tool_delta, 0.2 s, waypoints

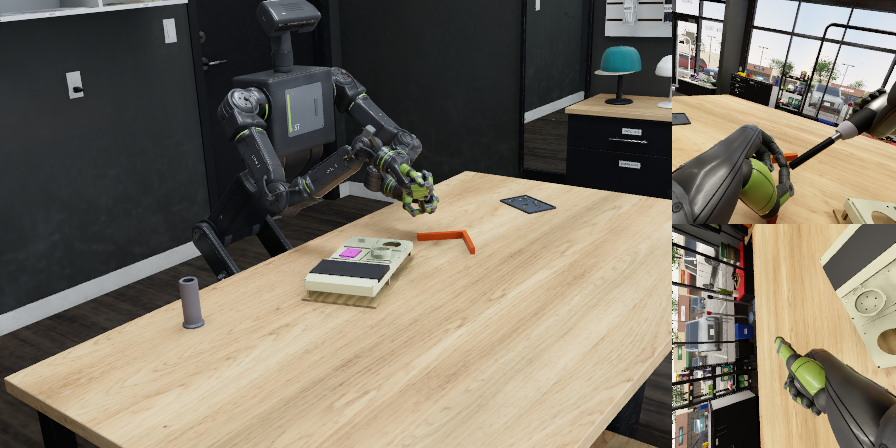R 226 512 1811, 97 -6 -23, -13 69 -71, 0, tips 66 95 80, 22 39 76, 5 34 72, -11 33 71, -29 43 75. L 200 654 1957, 12 52 -85, -95 30 4, 0, tips 18 -38 106, 19 -52 107, 7 -44 67, -10 -41 60, -21 -40 54. Base. Camera 731, -2 32 95, 100 6 0

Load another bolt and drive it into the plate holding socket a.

R500500500500500500500t498501500i499502496m500503495r500501496l500500499 L502499500498500499500t500499499i500501499m500500500r500501501l500500500 B501500500
